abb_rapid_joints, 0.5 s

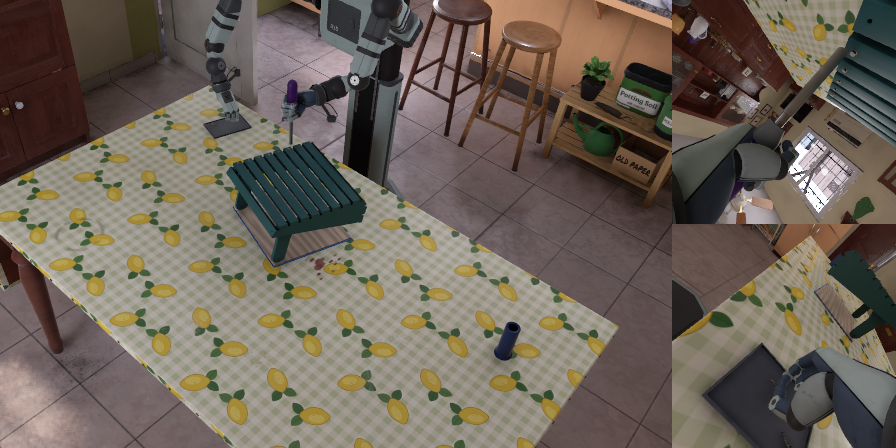R joints 109 11 -8 90 -35 -15 -76, 475 -205 27, -7 -13 -99, 28 95 -14, 0, tips 15 34 90, 16 44 91, 5 38 53, -8 37 47. L joints 134 14 -5 113 -48 48 -140, 630 209 317, 94 34 -9, -34 94 7, 0, tips 29 -53 87, 16 -30 59, 4 -29 58, -8 -27 54. Torso joints 740. Base. Camera 1823 1338 1449, -58 -44 -69, -65 75 7
T_ROB_R: MoveAbsJ [108.6,11.0,-8.4,90.3,-34.8,-14.7,-76.1], vmax, fine, tool0;
T_ROB_R: g_MoveTo 0.0;
T_ROB_R: Set_thumb [14.8,34.1,89.8];
T_ROB_R: Set_index [15.8,44.5,91.2];
T_ROB_R: Set_middle [5.2,38.2,52.7];
T_ROB_R: Set_ring [-8.2,36.5,46.9];
T_ROB_L: MoveAbsJ [134.4,13.8,-5.3,113.0,-47.9,48.4,-140.2], vmax, fine, tool0;
T_ROB_L: g_MoveTo 0.0;
T_ROB_L: Set_thumb [29.4,-52.8,86.7];
T_ROB_L: Set_index [16.2,-30.1,58.6];
T_ROB_L: Set_middle [4.5,-29.3,58.0];
T_ROB_L: Set_ring [-7.9,-26.7,53.6];
Set_torso [739.8];
Set_base [0.0,0.0,0.0];

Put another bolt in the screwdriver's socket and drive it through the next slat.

T_ROB_R: MoveAbsJ [103.5,12.0,-9.4,77.2,-41.7,-30.9,-83.6], vmax, fine, tool0;
T_ROB_R: Set_thumb [17.8,48.1,81.8];
T_ROB_R: Set_index [19.6,29.6,79.9];
T_ROB_R: Set_middle [5.2,38.3,52.6];
T_ROB_R: Set_ring [-8.2,36.5,46.8];
T_ROB_L: MoveAbsJ [134.6,13.8,-5.3,113.1,-47.6,48.3,-139.9], vmax, fine, tool0;
T_ROB_L: Set_thumb [28.5,-53.9,86.0];
T_ROB_L: Set_index [18.2,-38.1,47.6];
T_ROB_L: Set_middle [4.4,-38.2,50.7];
T_ROB_L: Set_ring [-8.5,-34.7,42.6];
Set_base [0.1,0.2,0.0];
